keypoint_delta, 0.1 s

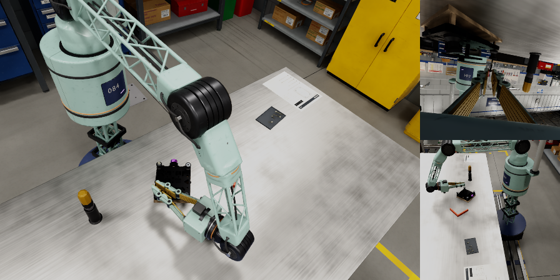R -101 906 514, -80 10 59, -59 2 -81, 11. Base. Camera 1011, 7 76 64, 100 -9 0

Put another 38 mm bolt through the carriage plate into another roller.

R500503500494501491506500508 B500500500
